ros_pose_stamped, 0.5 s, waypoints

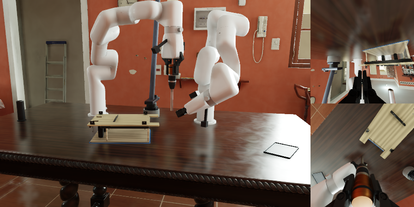R 388 189 317, 1 0 -100, -64 -77 -1, 34. L 341 229 114, -29 -80 -52, 93 -37 4, 2. Camera 1505 368 386, -96 -22 -19, -22 97 1
right_pose: {position: {x: 0.3878, y: 0.1888, z: 0.3171}, orientation: {x: -0.939, y: 0.343, z: -0.006, w: 0.001}}
right_gripper: {position: 0.0339}
left_pose: {position: {x: 0.3409, y: 0.2285, z: 0.1144}, orientation: {x: 0.726, y: 0.481, z: -0.394, w: 0.292}}
left_gripper: {position: 0.0021}

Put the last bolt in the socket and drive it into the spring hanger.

right_pose: {position: {x: 0.3871, y: 0.1890, z: 0.3181}, orientation: {x: -0.939, y: 0.343, z: -0.005, w: 0.001}}
right_gripper: {position: 0.0238}
left_pose: {position: {x: 0.3384, y: 0.2225, z: 0.1145}, orientation: {x: 0.710, y: 0.498, z: -0.407, w: 0.286}}
left_gripper: {position: 0.0000}
